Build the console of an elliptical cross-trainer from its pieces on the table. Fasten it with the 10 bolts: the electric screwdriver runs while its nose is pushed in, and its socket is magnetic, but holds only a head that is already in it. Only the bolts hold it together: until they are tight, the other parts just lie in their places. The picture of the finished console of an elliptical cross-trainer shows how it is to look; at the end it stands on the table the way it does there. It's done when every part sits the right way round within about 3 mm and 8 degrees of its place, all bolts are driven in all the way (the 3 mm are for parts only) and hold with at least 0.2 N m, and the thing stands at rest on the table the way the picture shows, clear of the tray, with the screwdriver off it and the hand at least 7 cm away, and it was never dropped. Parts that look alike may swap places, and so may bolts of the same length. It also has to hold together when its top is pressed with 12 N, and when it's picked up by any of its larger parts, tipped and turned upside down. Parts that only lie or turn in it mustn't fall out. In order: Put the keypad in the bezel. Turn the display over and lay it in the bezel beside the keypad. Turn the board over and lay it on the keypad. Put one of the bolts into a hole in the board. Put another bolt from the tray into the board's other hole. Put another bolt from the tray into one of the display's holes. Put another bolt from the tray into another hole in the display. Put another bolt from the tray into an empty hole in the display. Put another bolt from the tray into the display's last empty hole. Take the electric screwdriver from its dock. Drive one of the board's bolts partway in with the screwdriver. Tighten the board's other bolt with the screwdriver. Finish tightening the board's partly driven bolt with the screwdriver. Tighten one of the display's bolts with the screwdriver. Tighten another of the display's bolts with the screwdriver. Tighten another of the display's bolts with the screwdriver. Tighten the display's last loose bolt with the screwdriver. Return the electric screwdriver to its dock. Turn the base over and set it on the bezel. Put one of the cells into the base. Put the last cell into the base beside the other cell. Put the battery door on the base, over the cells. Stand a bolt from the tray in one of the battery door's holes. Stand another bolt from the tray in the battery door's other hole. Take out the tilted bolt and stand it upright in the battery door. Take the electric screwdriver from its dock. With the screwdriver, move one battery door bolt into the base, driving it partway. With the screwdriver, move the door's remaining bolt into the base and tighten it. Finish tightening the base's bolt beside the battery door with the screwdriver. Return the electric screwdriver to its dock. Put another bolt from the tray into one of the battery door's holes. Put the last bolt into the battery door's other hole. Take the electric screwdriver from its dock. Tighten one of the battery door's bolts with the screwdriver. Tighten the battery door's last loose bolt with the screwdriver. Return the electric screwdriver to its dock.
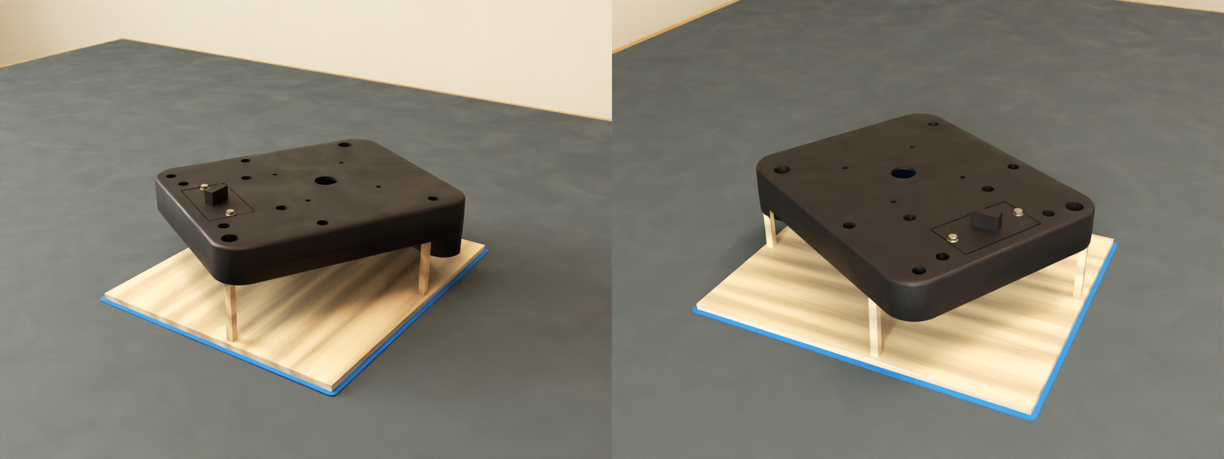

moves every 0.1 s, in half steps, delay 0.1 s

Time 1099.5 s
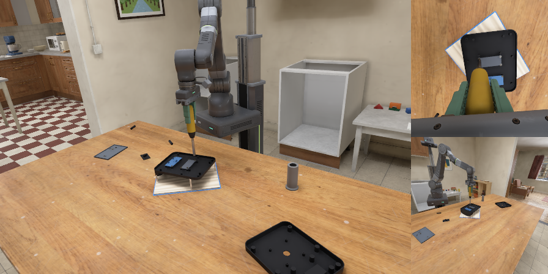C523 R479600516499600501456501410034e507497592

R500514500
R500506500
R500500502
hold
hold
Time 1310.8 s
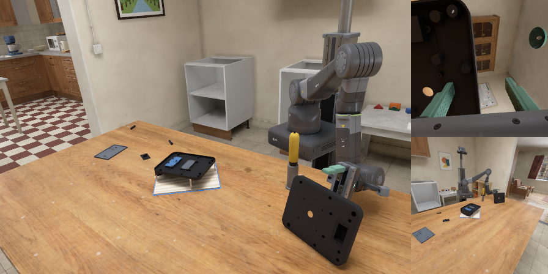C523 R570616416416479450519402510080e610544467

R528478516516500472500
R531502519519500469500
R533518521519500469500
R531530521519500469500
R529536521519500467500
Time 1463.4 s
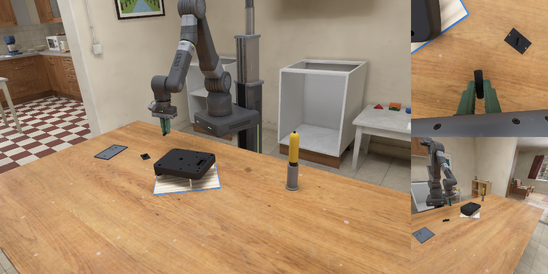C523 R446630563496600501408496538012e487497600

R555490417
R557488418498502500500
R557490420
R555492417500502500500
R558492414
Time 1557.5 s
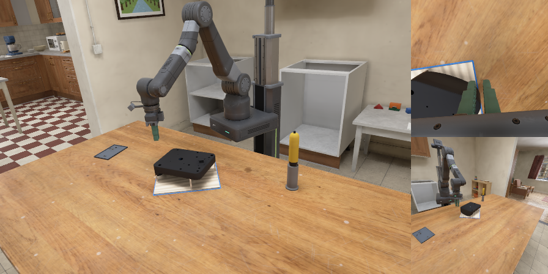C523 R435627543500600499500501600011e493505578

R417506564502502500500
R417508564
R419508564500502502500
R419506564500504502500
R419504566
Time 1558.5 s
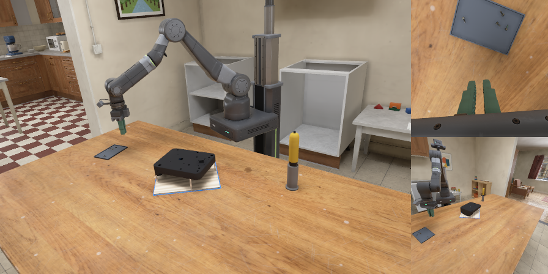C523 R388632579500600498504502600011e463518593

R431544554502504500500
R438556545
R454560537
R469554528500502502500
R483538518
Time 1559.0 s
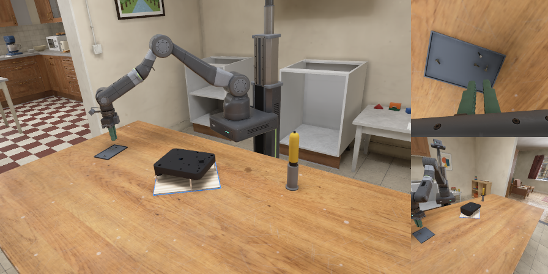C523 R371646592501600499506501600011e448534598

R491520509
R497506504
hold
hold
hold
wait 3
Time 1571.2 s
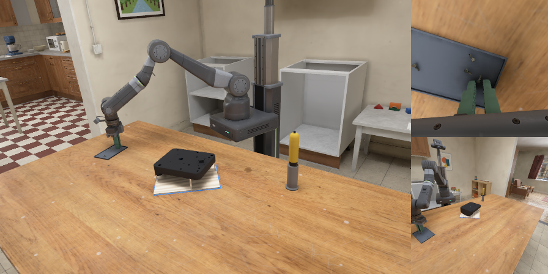C523 R374658594500600499507501600011e444540598

R502496500500512502500
R502496498501520504500
R502496498503528507500
R502496498503532507500
R501496496503532507500
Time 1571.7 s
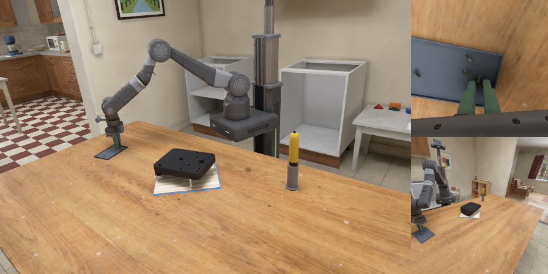C523 R374658594498600500522500598011e445539598

R501496496501532506500
R500498498501528506500
R500500500501522504500
R502502500499512504500
R502502500500506502500
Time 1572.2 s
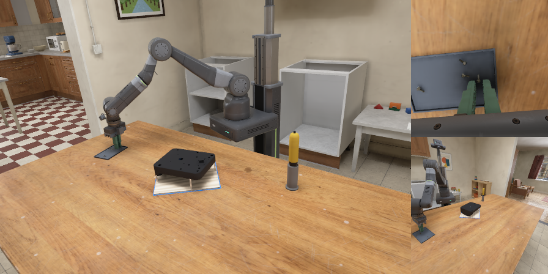C523 R374658593493600503548500588011e446538596

R502500500
hold
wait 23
R502498500500500500497
hold
hold
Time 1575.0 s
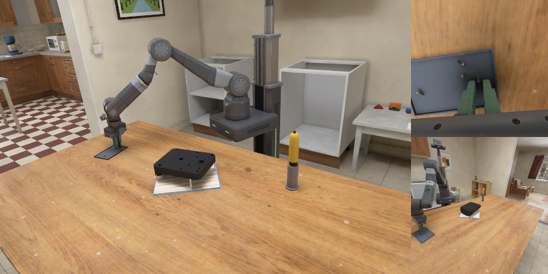C523 R374658593493600503550501587011e446538596

R502498500500500500497
hold
hold
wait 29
R502492500
R502484498
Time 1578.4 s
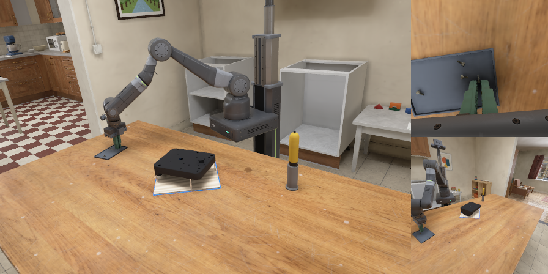C523 R374658594493600503550501587006e446538596

R502478498
R504478499498500500500
R509476493493502495500
R516468486486502486500
R532454477483502481500
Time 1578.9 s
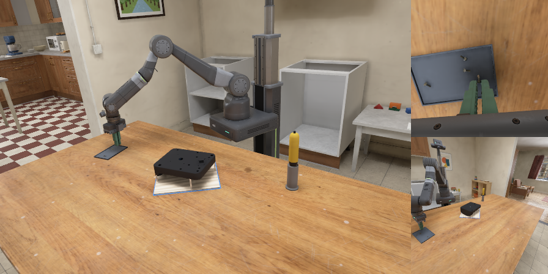C523 R375652592496600499551502586006e448535597

R548444467479504481500
R557442456477506480500
R562450453475506476500
R570462450475506476500
R576470451475508476500
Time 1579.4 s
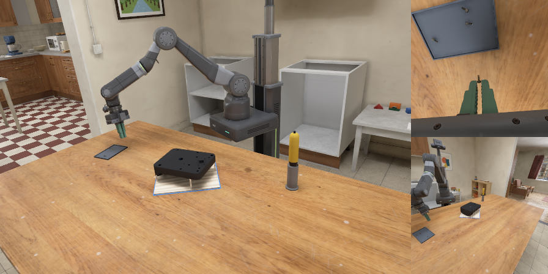C523 R389639582515596478556510583006e453527600

R583476448475508476500
R583480444475508478500
R584486440475510478500
R582488438477512478500
R581490436477512478500
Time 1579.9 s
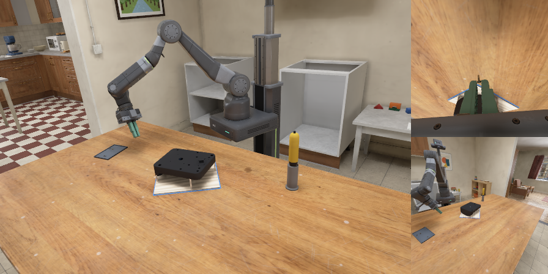C523 R411633567531584455565515574006e459520600

R581488434477512478500
R584488438477514478500
R586486442479516481500
R584486442480516483500
R586490440480516483500
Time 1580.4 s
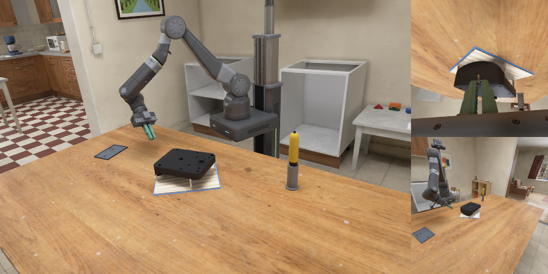C523 R433630549538566435577516562006e464516598

R584490440481518481500
R580488439482520483500
R580488437484520485500
R582488438484520485500
R580488439486520486500
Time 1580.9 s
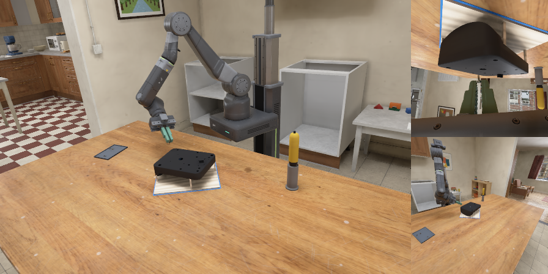C523 R455627532534548419589512544006e470512593

R578488441488522488500
R578490443490522488500
R579492445492520489500
R577500447491522491500
R571510448491526491500
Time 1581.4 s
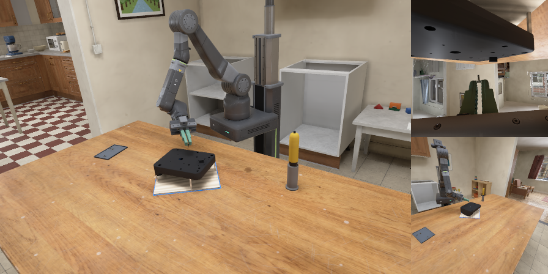C523 R476624516521537409597505524006e477511584

R559522458493524491500
R549532471497518493500
R531530484498512498500
R515522496
R506512501
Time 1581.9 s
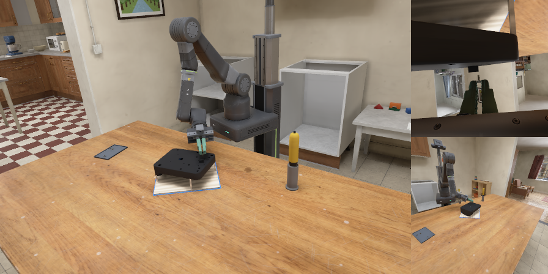C523 R488631507506532406600501507006e479518570

hold
R502500502
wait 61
R502500502
R505504505
R507508507
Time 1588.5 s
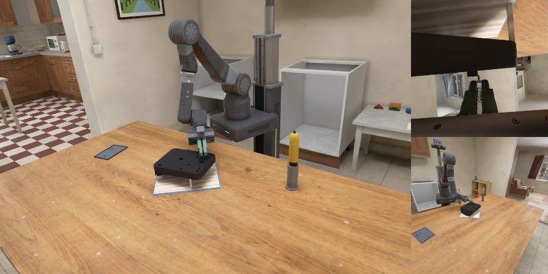C523 R489633507507532406600501507006e478520568

R503508505
R502506502
hold
hold
hold
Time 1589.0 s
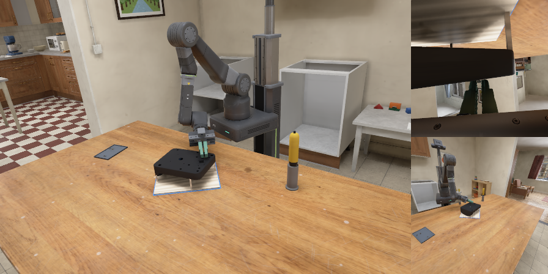C523 R489635508507532406600501507006e476522567

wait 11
R502504502
R502508502
hold
hold
hold
hold
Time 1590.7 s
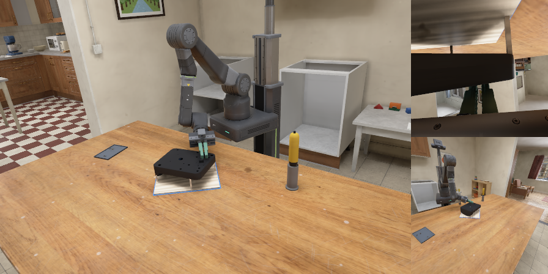C523 R490636508507532406600501507006e475524567

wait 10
R502500502500500500511
R501498504
hold
hold
hold
hold
hold
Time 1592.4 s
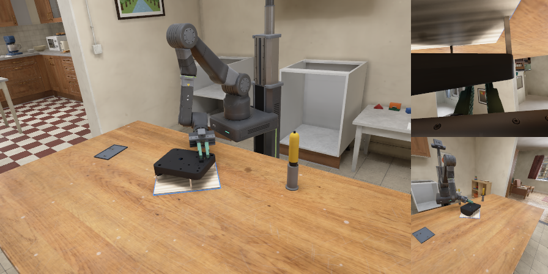C523 R490636508507532406600501507017e475524567

R504496501
hold
hold
hold
hold
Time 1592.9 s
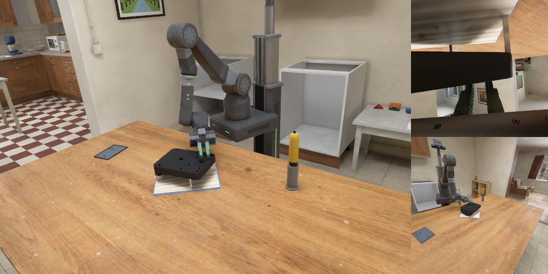C523 R490635508507532406600501507017e476523567

hold
hold
hold
hold
hold
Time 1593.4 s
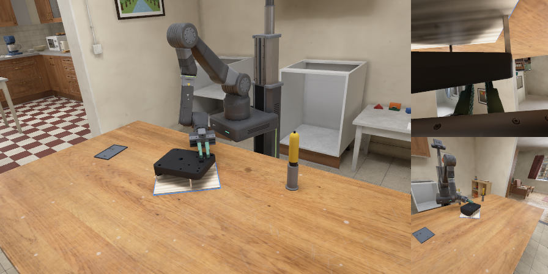C523 R490635508507532406600501507017e476523567

hold
hold
hold
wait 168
R502492502
R500484500500500500494
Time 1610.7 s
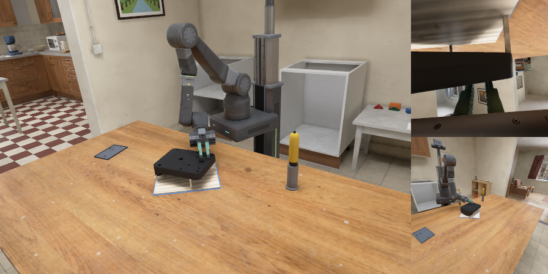C523 R490635508507532406600501507017e476523567

R500478500498498498500
R498474502499496496500
R479468517501492494504
R454462535501488492500
R436466549504486488500
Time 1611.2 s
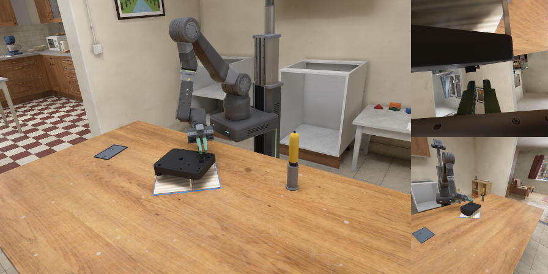C523 R488629509511532406599498511011e478517572

R427476554506482487500
R423486555508482489500
R420494557511484492500
R420500557513486492500
R423506555515488492500
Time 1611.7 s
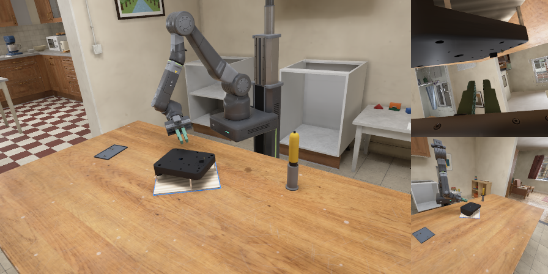C523 R467624524529536411596486525011e473512588

R422510557517490495500
R422512559519490495500
R422514561521490497500
R422516559525492498500
R420516557527494498500
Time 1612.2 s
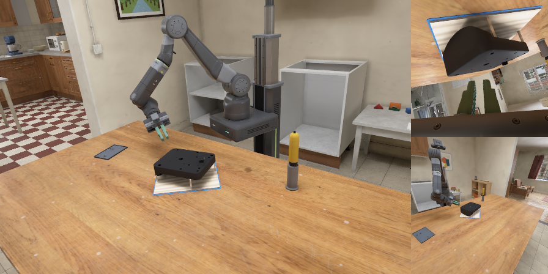C523 R445626540540548422592476532011e465515596

R417516556526496500500
R419514554528498502500
R421512553530500505500
R419512550531504507500
R417512552531506507500
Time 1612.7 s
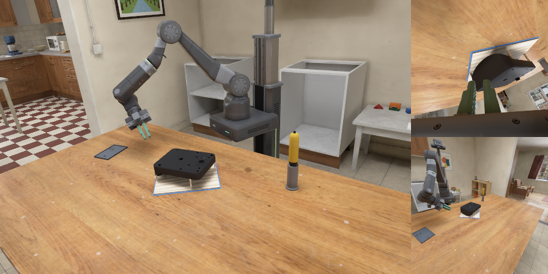C523 R422630555542566438591468527011e458520600

R417510554531506509500
R419510554533508509500
R421512553533512511500
R423512555532514513500
R423516555532514513500
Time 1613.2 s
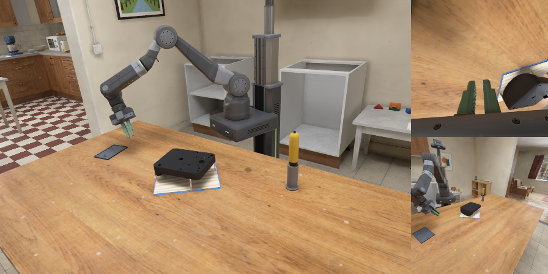C523 R399633571532585458595470510011e453526602

R419520554530514515500
R426524549528516514500
R437526541528518516500
R448532533528518518500
R459536528526518518500
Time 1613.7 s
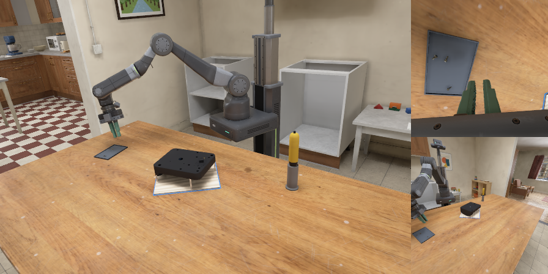C523 R377639585515597480598482488011e448533602

R468540525522516516500
R473538520518512513500
R482530511513510510500
R489518506507506507500
R495508503503502505500
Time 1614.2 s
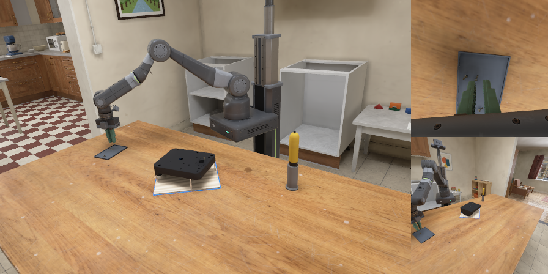C523 R368649592502600498596498473011e445539599

hold
R502500498
hold
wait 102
R502498500500502500500
R502502498502510498500
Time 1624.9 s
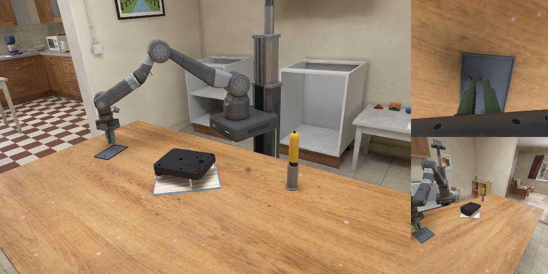C523 R367650592500600499596500472011e444540598

R501506494504520499500
R497508491505528497500
R497508491505532497500
R497512491505534497500
R497510491506534499500
